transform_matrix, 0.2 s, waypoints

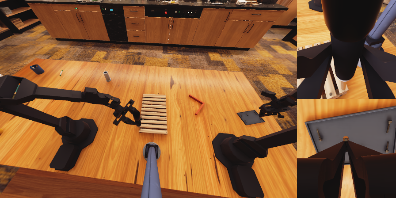R 292 -704 59, 0 0 -100, -17 99 0, 2. L 114 81 173, -34 -86 -38, -93 37 0, 29. Camera -87 8 659, 58 6 -81, 11 -99 0
right matrix: -0.986 -0.169 0.000 0.292 -0.169 0.986 -0.004 -0.704 0.000 -0.004 -1.000 0.059; gripper: 0.002
left matrix: -0.139 -0.931 -0.338 0.114 -0.358 0.365 -0.859 0.081 0.923 0.002 -0.384 0.173; gripper: 0.029

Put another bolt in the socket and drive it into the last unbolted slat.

right matrix: -0.986 -0.169 -0.004 0.292 -0.169 0.986 0.001 -0.704 0.004 0.002 -1.000 0.066; gripper: 0.000
left gripper: 0.024
